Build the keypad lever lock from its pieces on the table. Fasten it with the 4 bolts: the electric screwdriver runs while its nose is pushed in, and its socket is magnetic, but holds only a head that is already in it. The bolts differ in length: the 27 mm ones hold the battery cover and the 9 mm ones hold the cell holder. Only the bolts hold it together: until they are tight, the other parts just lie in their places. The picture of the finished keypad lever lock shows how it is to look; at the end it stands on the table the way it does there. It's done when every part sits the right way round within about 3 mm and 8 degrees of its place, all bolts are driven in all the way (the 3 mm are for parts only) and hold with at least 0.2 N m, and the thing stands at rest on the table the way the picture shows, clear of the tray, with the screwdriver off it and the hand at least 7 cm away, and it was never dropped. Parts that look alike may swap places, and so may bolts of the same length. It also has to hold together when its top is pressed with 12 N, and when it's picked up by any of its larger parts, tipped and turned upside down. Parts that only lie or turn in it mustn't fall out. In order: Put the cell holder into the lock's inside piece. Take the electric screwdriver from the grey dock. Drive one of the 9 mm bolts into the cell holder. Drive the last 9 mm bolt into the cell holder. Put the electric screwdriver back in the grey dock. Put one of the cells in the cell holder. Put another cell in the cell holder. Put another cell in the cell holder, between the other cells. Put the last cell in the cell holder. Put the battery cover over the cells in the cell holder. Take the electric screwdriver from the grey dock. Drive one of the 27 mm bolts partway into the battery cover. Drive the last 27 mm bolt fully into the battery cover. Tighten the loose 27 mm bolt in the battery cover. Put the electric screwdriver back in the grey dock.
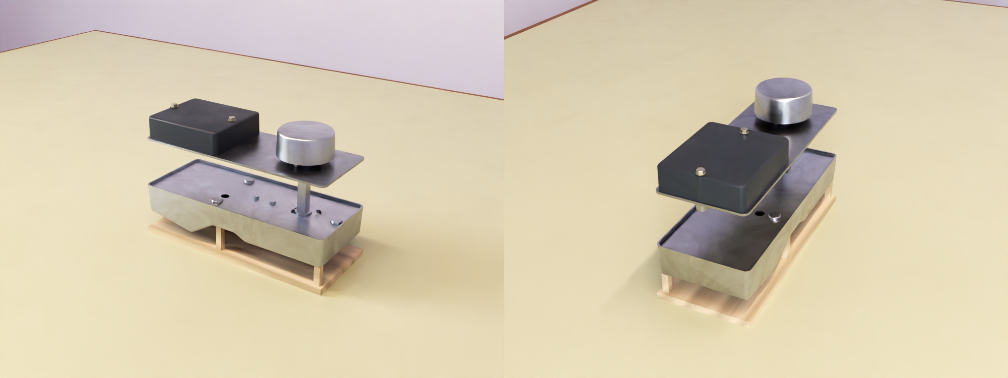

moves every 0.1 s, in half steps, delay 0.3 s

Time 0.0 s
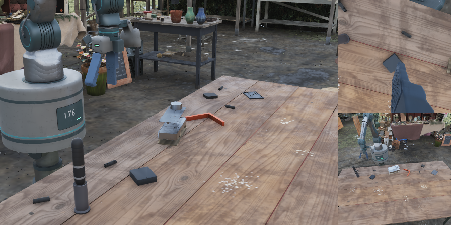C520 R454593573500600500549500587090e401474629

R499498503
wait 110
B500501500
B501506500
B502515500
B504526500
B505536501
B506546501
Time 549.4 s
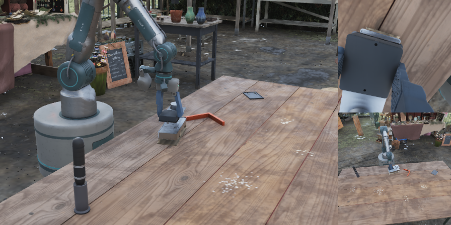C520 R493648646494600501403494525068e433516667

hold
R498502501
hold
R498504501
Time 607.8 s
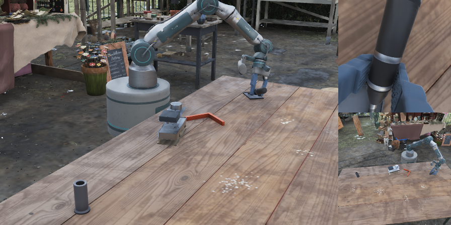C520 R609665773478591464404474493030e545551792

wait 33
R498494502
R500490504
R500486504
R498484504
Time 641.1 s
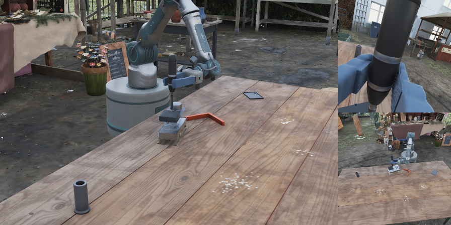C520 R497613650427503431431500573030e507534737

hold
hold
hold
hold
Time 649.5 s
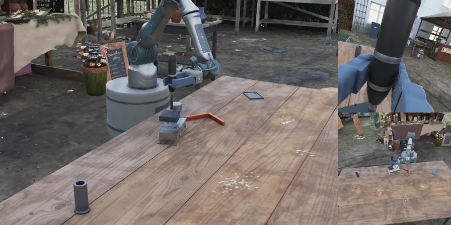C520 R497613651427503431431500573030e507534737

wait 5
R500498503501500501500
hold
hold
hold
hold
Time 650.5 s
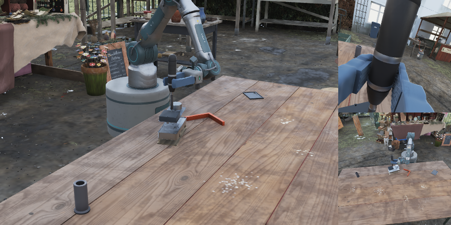C520 R497613651427503431431500573030e507535737

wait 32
R499496504
R499494504
hold
R500494503
R500496503
hold
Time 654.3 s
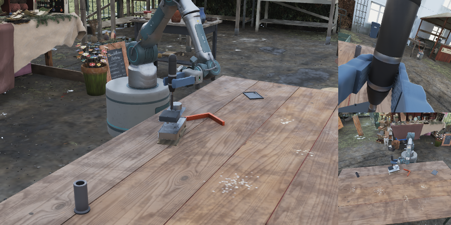C520 R497613651427503431431499573030e507534737

hold
R500496503
hold
hold
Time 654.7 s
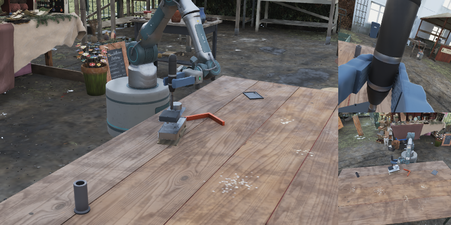C520 R497613651427503431431499573030e507534737

hold
hold
hold
hold
hold
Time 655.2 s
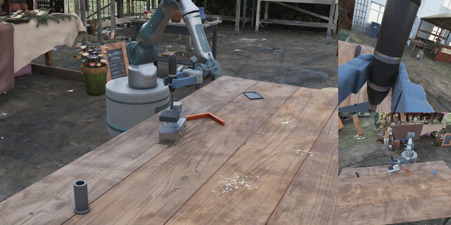C520 R497613651427503431431499573030e507535737

hold
R500498503
hold
R500500503
hold
R499498504
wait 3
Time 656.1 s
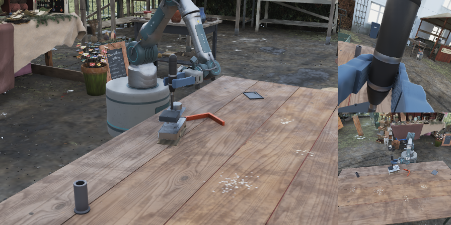C520 R497613651427503431431500573030e507535737

hold
hold
hold
hold
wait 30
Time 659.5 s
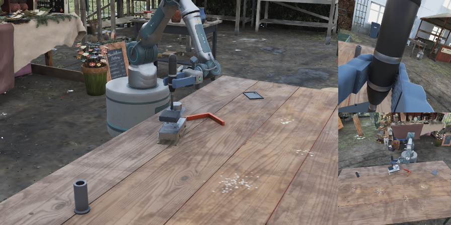C520 R497613651427503431431500573030e507535737

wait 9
R500496503
R500494503
hold
hold
hold
hold
hold
hold
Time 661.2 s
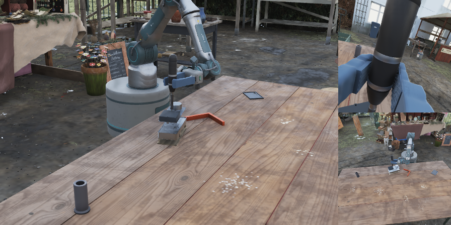C520 R497613651427503431431499573030e507534737

hold
hold
R500494503
hold
hold
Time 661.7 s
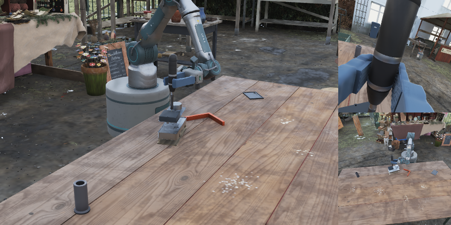C520 R497613651427503431431499573030e507534737

hold
hold
hold
hold
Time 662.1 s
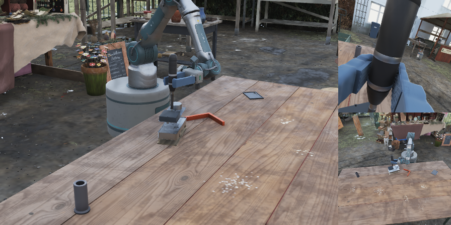C520 R497613651427503431431499573030e507534737

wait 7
R499496501
hold
hold
R500496503
hold
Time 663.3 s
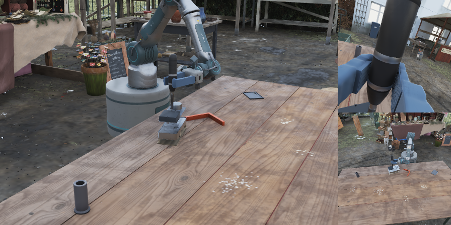C520 R497613650427503431431499573030e507534737

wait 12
R500498503
R500500503
hold
hold
hold
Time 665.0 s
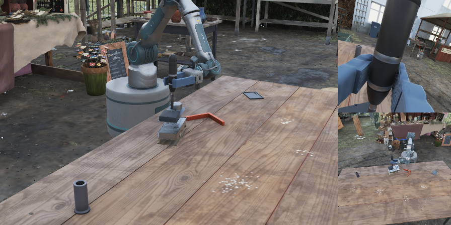C520 R497613650427503431431499573030e507535737

hold
hold
hold
hold
R500496503
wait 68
R499494501
R500490503
hold
hold
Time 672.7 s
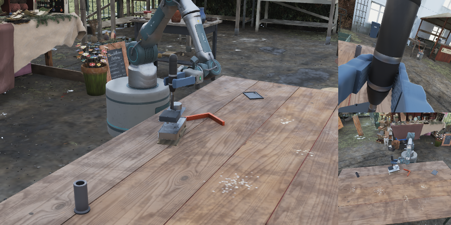C520 R497613650427503431431499573030e507535737

hold
hold
hold
hold
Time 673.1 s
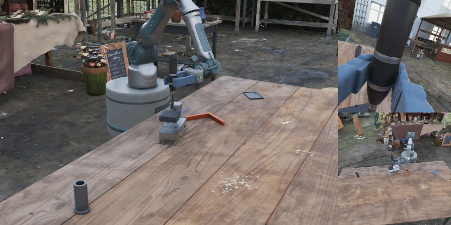C520 R497612650427503431431499573030e507534738

hold
hold
R497496503
hold
R496494501
R497494503
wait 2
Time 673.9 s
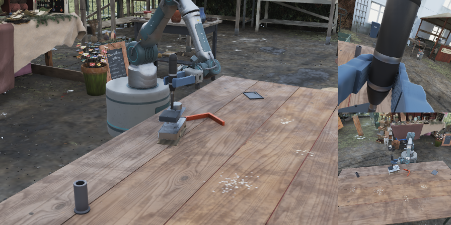C520 R497612650427503431431499573030e506534738

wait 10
R499498501
R497500503
hold
hold
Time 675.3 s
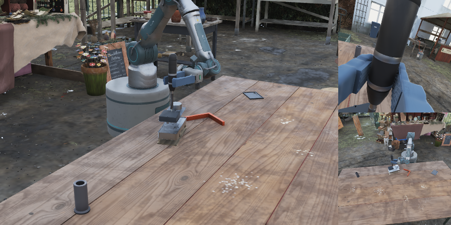C520 R497612650427503431431499573030e506534738

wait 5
R500498503
hold
hold
hold
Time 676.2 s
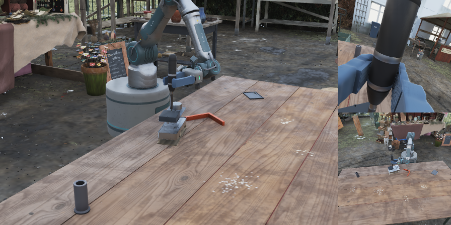C520 R497613650427503431431499573030e507534737

R499498501
hold
hold
R499500504
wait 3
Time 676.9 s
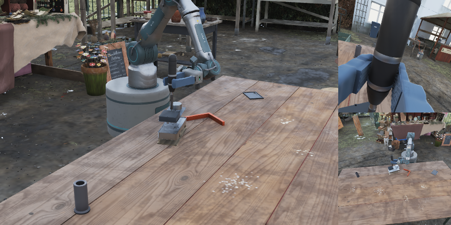C520 R497613650427503431431499573030e507534737

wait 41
R499498501
R499496501
R500494503
hold
hold
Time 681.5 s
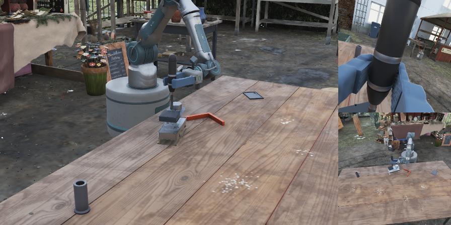C520 R497613650427503431431499573030e507534737

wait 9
R499498504
hold
hold
R499498501
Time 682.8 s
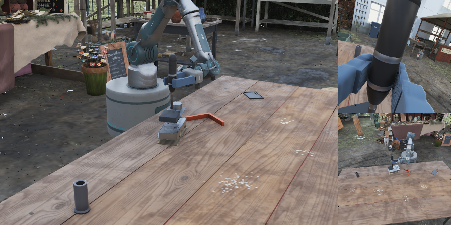C520 R497613650427503431431499573030e507534737

hold
R499500501
hold
R500498503
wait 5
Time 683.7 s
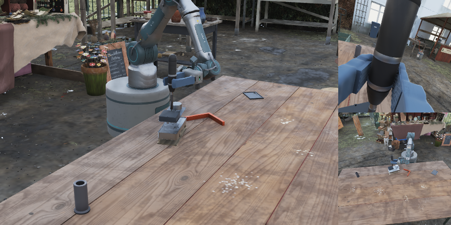C520 R497613650427503431431499573030e507535737

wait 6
R499496501
R499494501
hold
R501492504
hold
R501494504
hold
R499498501
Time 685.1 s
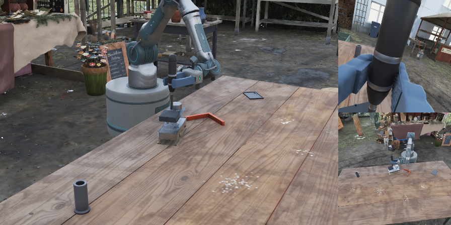C520 R497613650427503431431499573030e507534737

hold
hold
R497496503
hold
hold
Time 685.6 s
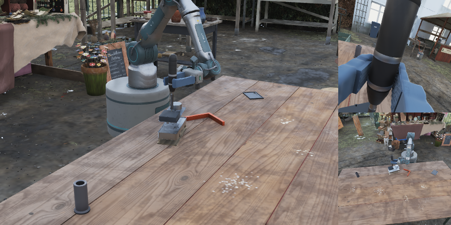C520 R497613650427503431431499573030e507534737

hold
R500496503
hold
R500498503
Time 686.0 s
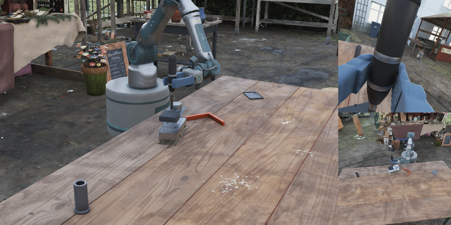C520 R497613650427503431431499573030e507534737

hold
R500498503
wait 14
R499496501
R499494501
hold
hold
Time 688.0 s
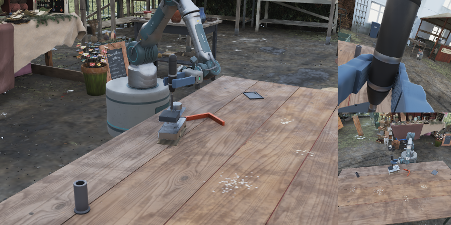C520 R497613650427503431431499573030e507535737

hold
hold
R499496504
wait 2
R499496504
hold
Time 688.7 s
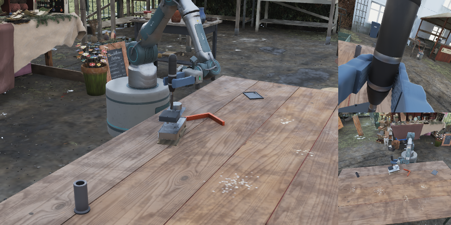C520 R497613650427503431431499573030e507534737

hold
R500496503
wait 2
R500498503
hold
R500500503
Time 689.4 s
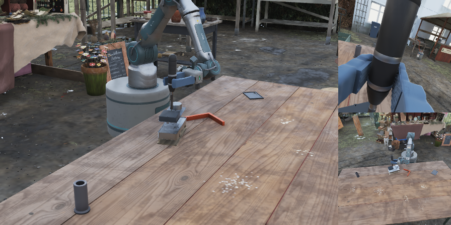C520 R497613650427503431431499573030e507534737

hold
R499498501
hold
hold
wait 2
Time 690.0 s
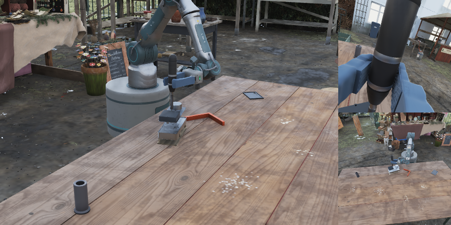C520 R497613650427503431431499573030e507534737

hold
hold
hold
hold
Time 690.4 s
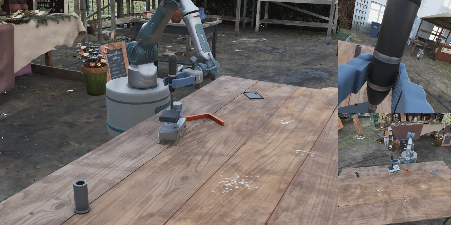C520 R497613650427503431431499573030e507534737

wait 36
R499500504
hold
R500502503
R499502501
hold
R497502503
